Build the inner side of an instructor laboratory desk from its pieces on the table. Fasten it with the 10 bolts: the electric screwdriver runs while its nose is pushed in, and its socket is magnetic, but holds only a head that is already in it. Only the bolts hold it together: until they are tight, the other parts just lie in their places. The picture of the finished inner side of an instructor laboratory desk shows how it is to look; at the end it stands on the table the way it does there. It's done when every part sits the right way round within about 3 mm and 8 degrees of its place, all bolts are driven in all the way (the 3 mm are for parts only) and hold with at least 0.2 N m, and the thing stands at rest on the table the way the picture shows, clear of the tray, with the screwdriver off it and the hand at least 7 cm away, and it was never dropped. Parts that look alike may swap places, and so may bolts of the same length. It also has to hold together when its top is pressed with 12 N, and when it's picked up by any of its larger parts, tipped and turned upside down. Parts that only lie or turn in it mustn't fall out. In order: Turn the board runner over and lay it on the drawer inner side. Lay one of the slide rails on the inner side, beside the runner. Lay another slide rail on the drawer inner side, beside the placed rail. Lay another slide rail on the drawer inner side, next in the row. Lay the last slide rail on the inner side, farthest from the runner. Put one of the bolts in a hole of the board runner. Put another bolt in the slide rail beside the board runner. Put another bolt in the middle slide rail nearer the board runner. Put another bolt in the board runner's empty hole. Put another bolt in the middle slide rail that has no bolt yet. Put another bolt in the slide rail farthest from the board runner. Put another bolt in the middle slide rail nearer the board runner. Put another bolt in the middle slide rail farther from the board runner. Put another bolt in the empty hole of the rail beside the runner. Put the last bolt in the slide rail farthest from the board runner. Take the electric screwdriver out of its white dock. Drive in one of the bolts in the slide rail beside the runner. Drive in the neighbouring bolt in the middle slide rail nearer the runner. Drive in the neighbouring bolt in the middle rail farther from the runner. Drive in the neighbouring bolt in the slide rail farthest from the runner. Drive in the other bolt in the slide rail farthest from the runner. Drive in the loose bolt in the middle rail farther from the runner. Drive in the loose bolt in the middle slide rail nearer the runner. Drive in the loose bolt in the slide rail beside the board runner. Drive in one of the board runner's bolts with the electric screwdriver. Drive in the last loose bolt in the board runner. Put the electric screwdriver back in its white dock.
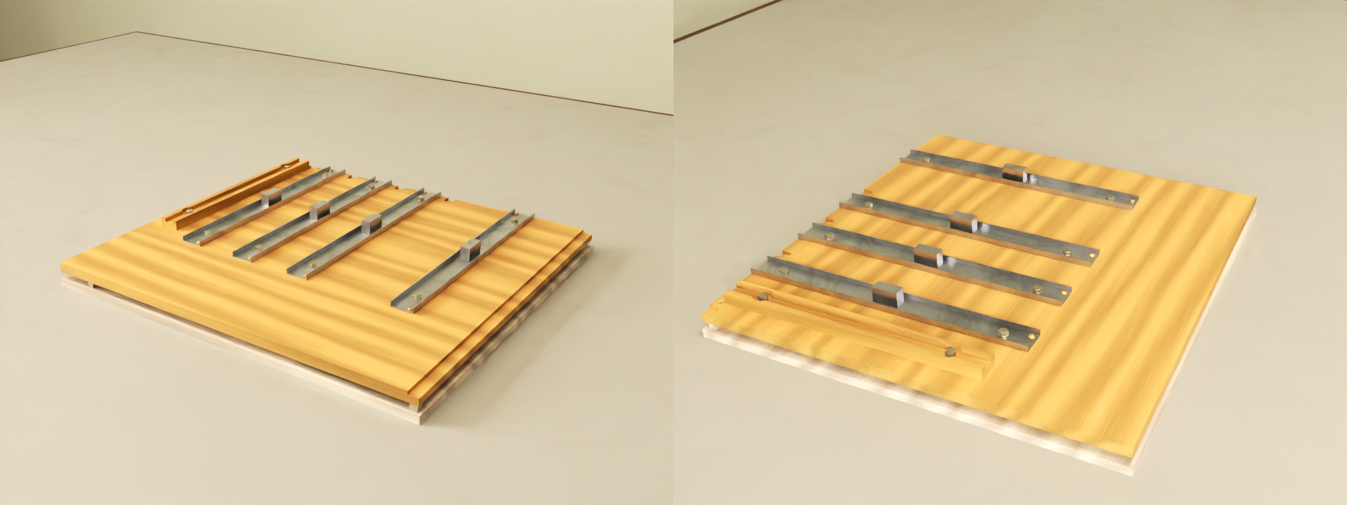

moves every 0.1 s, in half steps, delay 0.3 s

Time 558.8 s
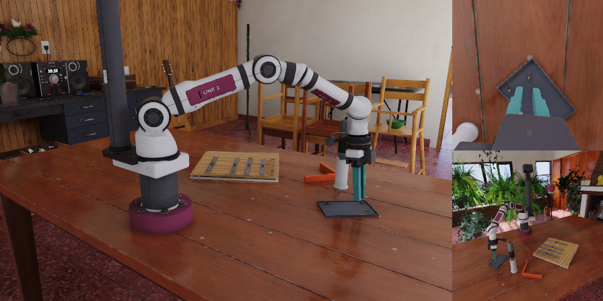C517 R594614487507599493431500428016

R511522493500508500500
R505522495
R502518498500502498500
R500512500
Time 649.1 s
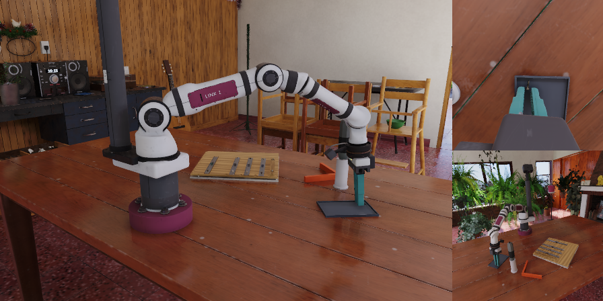C517 R597621494511599499496500400011

R500506500500504500500
R502504500500502500489
hold
hold
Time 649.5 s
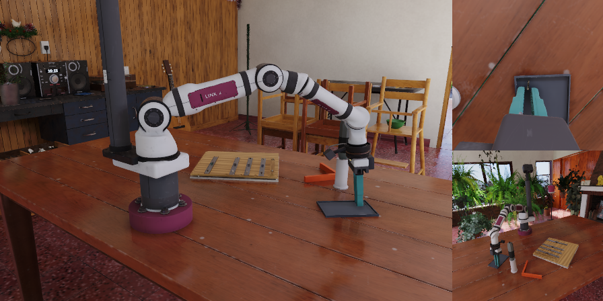C517 R597621494510599499490500400011

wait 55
R500500498
R496486501
R491470507500502502500
R475464523501508510500
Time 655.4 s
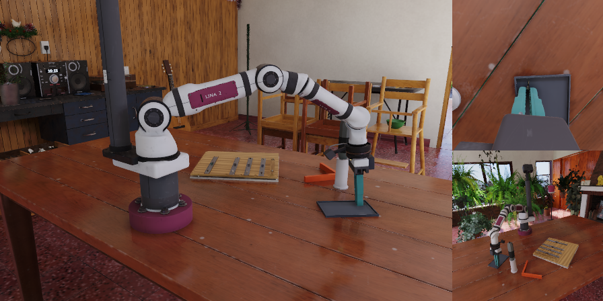C517 R597621494510599499489500401006

R456468538502516516500
R434480555505524522500
R418492567507530527500
R413500574508532529500
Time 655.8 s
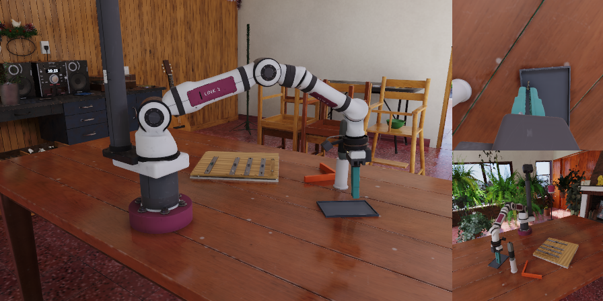C517 R593615497507600499485500401006

R415502577510532531500
R415498579514532529500
R417496579516532528500
R417496577515532526500
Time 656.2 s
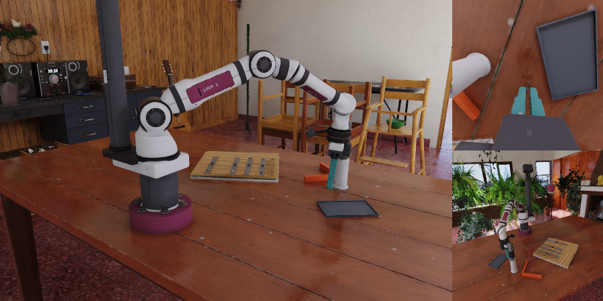C517 R577614512489599504465500407006

R415496577517532526500
R417494577519532526500
R419492579521534524500
R417492581521534524500
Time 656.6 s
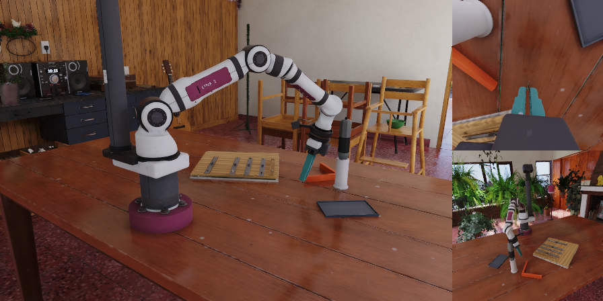C517 R559613528474595518444500417006

R415494581523532521500
R415492579525532519500
R417490577525532519500
R417488579526532517500
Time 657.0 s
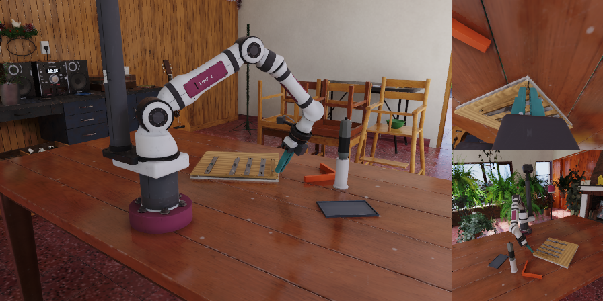C517 R542612545466586538426500433006

R419486579528532515500
R421488576528532515500
R425490578528532513500
R429492577528532511500
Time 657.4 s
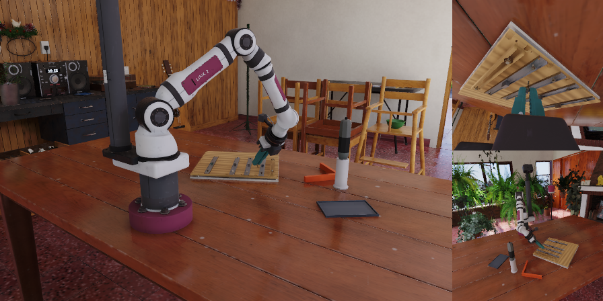C517 R524610562468573560412501452006

R431492577529532508500
R431492573531532506500
R432494571529534504500
R436496569529532502500
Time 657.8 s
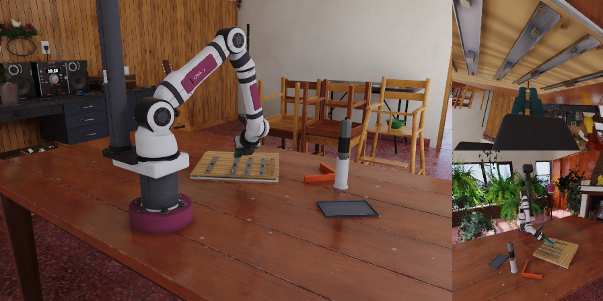C517 R508608579479557579403500474006

R441498562526528501500
R457504544518520500500
R475512523512512498500
R487520512506506499500
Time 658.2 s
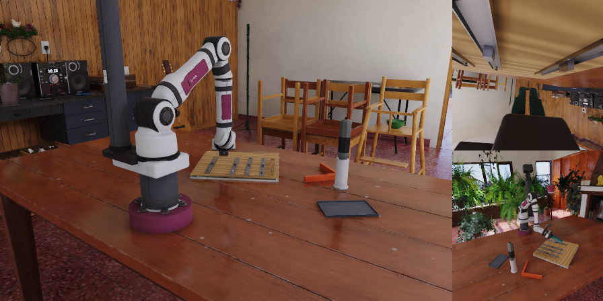C517 R494607594497539592400500497006

R493524505
R496516501502502500500
hold
hold
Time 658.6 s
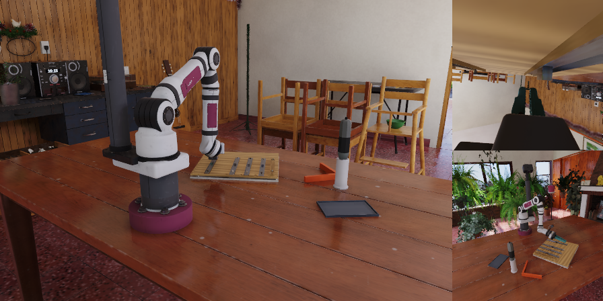C517 R489610599505532594400500505006

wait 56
R500502500
R500506498
R499508496
R502510498
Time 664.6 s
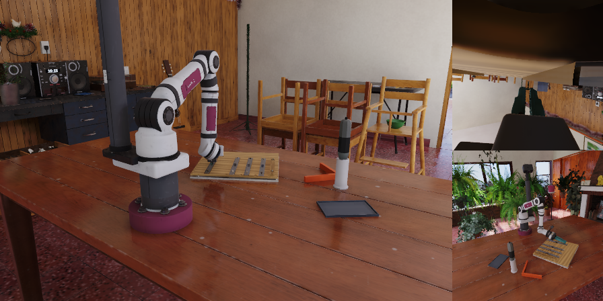C517 R488611599505532595400500506006

R502510498
hold
hold
R500500500498500500500
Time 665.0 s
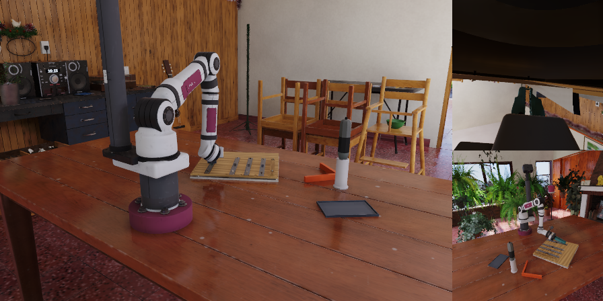C517 R488613598505532595400500506006

hold
hold
hold
hold
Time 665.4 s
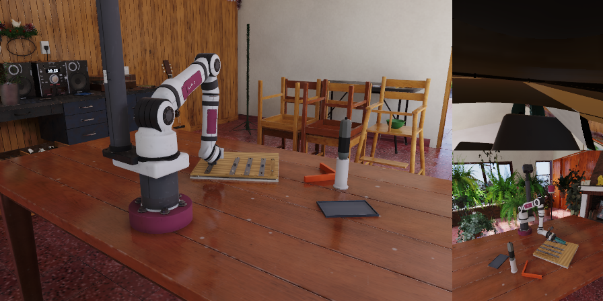C517 R489614598505532595400500505006

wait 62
R500502500
R500504500
R500506500
hold
R500502498500500500514
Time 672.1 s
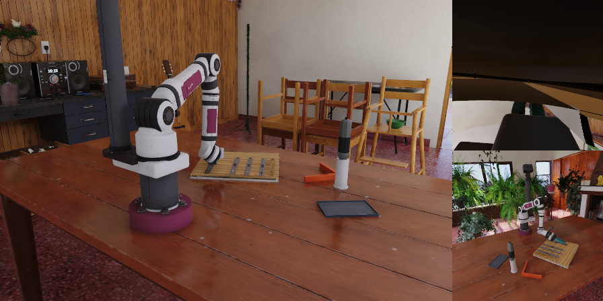C517 R489614598505532595400500505006

R500500498500500500510
hold
R500500500
R500492500
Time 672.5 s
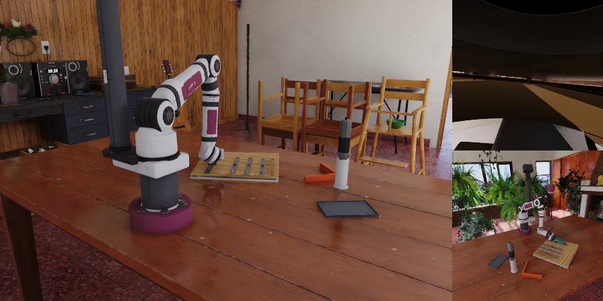C517 R489614598505532595400500505006

R502476500500500502500
R512462497501496506500
R527460487502492514500
R545464472501486522500
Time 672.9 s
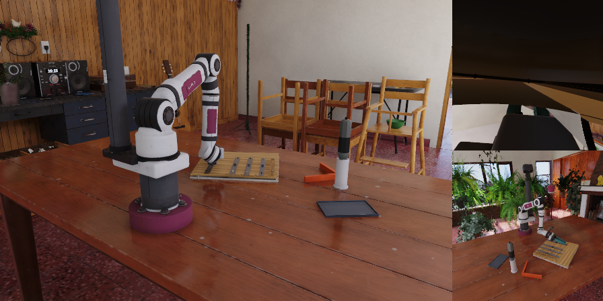C517 R489613598505532595400500505016

R561472458501480524500
R572478451501472520500
R575482452499466510500
R575484452494464497540
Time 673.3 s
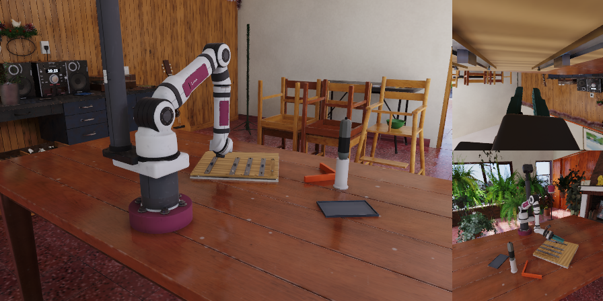C517 R496605594494531595401488498016

R572488451486460484500
R568492451481460476500
R561494454476462469500
R555496457473466465500
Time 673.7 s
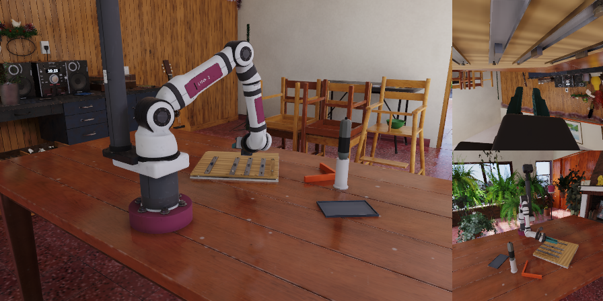C517 R511601583470534589405484474017

R555498459471468463500
R557500459469472464500
R558498460467474462500
R556496463467476460500
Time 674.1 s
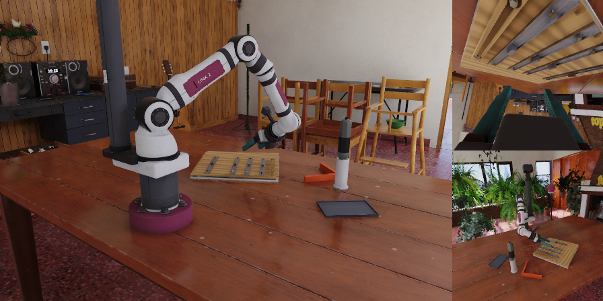C517 R524600573459556571413498451056

R554494465467480460500
R556494463465482460500
R554494465463482460500
R554496465463484460500
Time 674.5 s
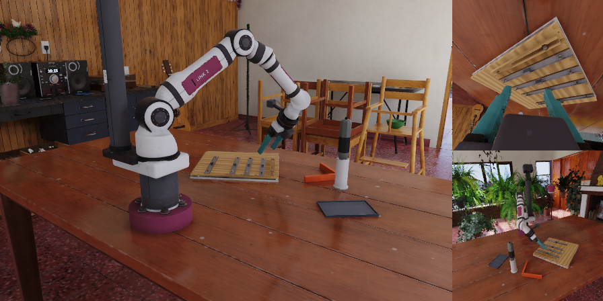C517 R537600564467581548424507435056

R556494463465484460500
R562490462464486458500
R566490463462486458500
R568490461462486458500
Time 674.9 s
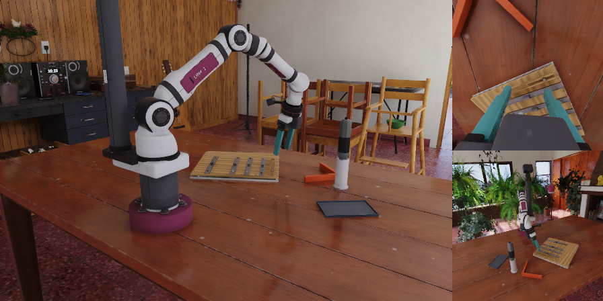C517 R550599555489597522435509425056

R567488459464486458500
R569486457466484458500
R567484459466484458500
R562484464471484461500
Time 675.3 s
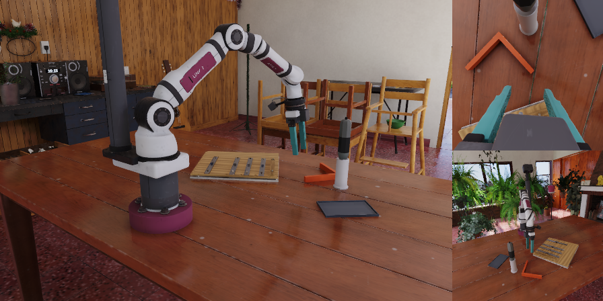C517 R562596547514599499444507418056

R545488476478488471500
R529492486486492482500
R512498497491494491500
R502500500
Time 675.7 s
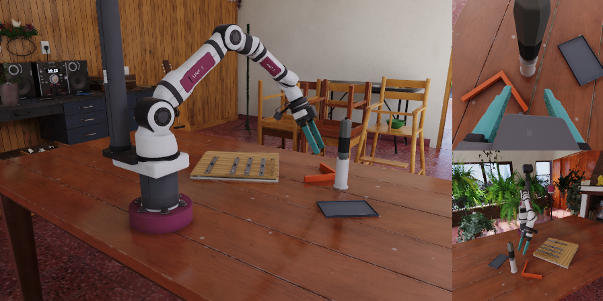C517 R579592537545587480456502410056

hold
hold
hold
hold
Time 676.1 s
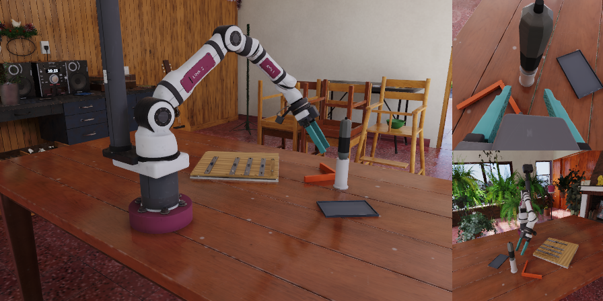C517 R581592536551583477459500409056

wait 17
R504500498
R517502490
R532502484
R542502483
R544500480
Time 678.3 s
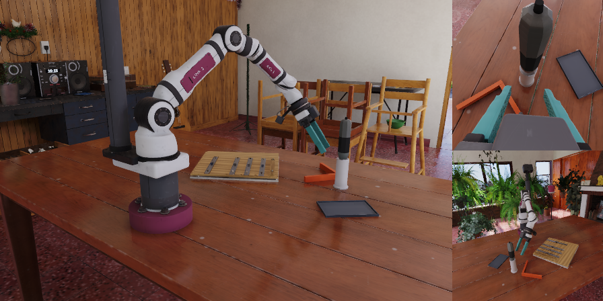C517 R582592536551583477459500409056

R542498483
R536498485
R530500486
R521500489
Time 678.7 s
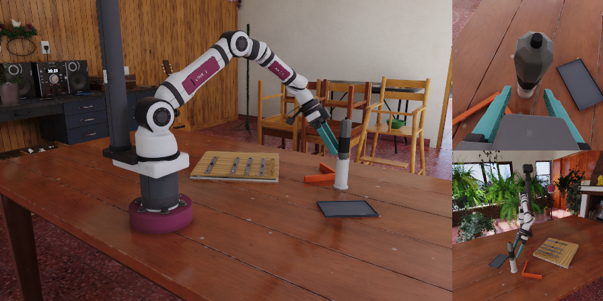C517 R591592532550583476458499409056

R510500497
hold
hold
R500500500500498500464
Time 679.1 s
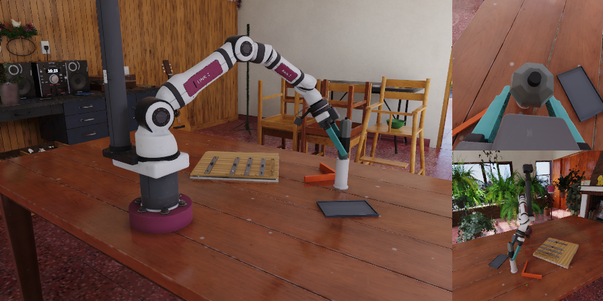C517 R596592529551583477459500409056

hold
hold
hold
R500500498
hold
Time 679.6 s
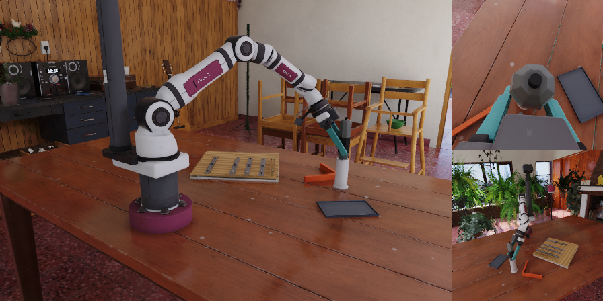C517 R596592529551583477459500409042

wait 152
R500492498
R500474498
R500448500
R500420502
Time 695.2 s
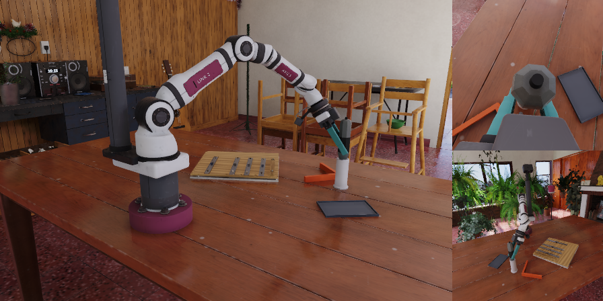C517 R596592530551583477459500409034

R502406502
R502404504
R499412508
R492426513
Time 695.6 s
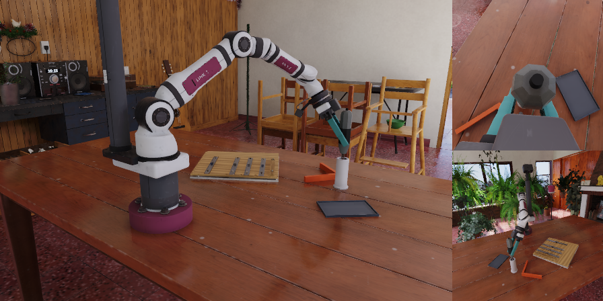C517 R596582529551583477459500409034

R479448525
R458476548500498498500
R440498564
R430512571500496500500
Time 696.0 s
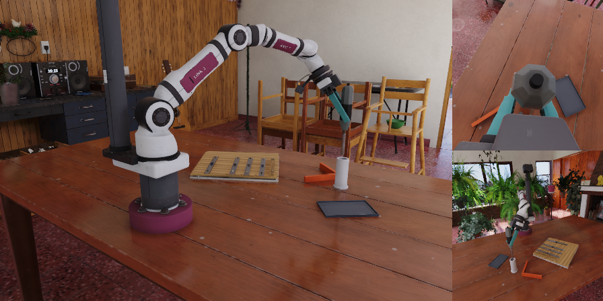C517 R595564531551583477459500409034

R426518572500496502500
R423520574500496502500
R423520576500496502500
R427518576500496502500
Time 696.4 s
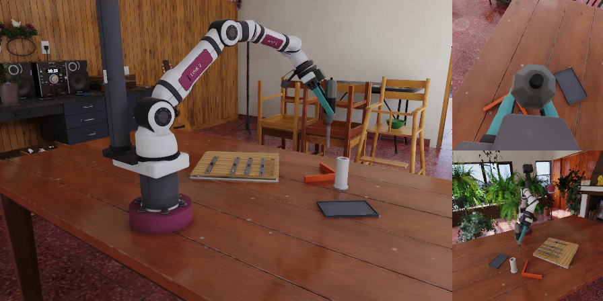C517 R584563543552582478461500408034

R427518576502496502500
R425516574502496500500
R424516572500496500500
R427518576500496502500
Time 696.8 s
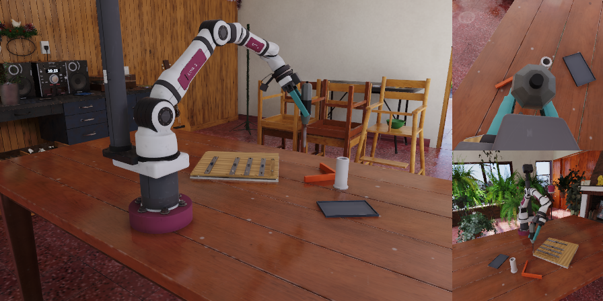C517 R568567559552583479463499407034

R429520577500496502500
R433522575500496500500
R442528566502496500500
R458536548
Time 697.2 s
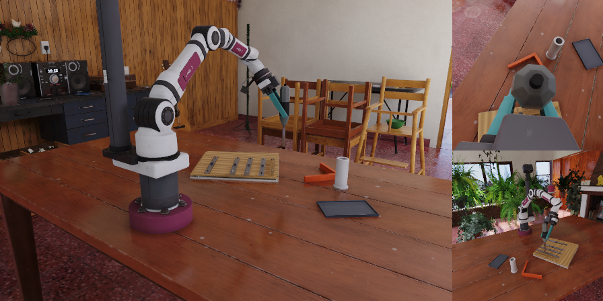C517 R552571575553583481466500406034

R473540530
R486538516
R495530505
R498516500
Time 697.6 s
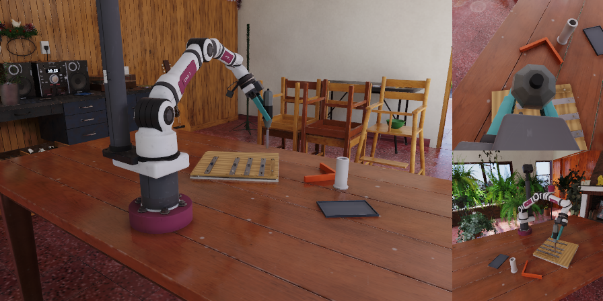C517 R540577588553583482468500405034

hold
hold
hold
hold
